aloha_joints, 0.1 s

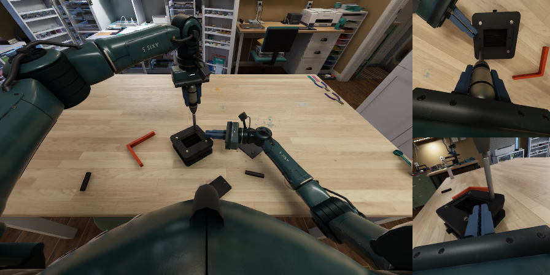R joints 27 19 -31 77 -70 57 -83, 515 -8 840, 18 98 -11, 98 -18 0, 3. L joints 95 12 -86 64 -88 96 -108, 553 50 971, 0 0 -100, -34 94 0, 33. Torso joints 345. Base. Head 0 48. Camera 106 0 1271, 67 0 -74, 0 -100 0
[1.650, 0.211, -1.509, 1.118, -1.532, 1.674, -1.880, 0.30, 0.473, 0.339, -0.539, 1.350, -1.223, 0.995, -1.440, 0.03, 0.345, 0.000, 0.000, 0.000, 0.002, 0.839]

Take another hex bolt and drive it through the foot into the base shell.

[1.650, 0.209, -1.510, 1.112, -1.531, 1.674, -1.883, 0.00, 0.475, 0.341, -0.545, 1.344, -1.231, 0.996, -1.435, 0.06, 0.344, 0.000, 0.000, 0.000, 0.003, 0.839]
